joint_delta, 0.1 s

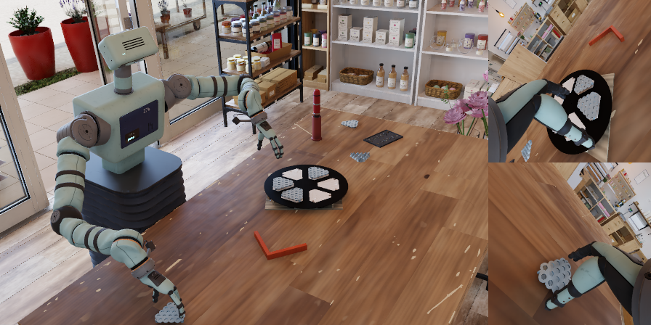R joints 41 50 -7 71 70 -73 19, 634 -439 34, 2 0 -100, 100 5 2, 81, tips 13 -10 103, 18 85 106, 3 89 106. L joints 47 75 -30 124 83 -87 73, 503 259 147, 0 1 -100, -99 17 0, 81, tips 13 11 103, 18 -89 104, 3 -89 105. Torso joints 183. Base. Camera 1438 -1087 1007, -54 69 -48, 81 59 -7

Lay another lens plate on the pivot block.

R506497499488499504492500t500501501i500503500m500498500 Lt500499500m500500500
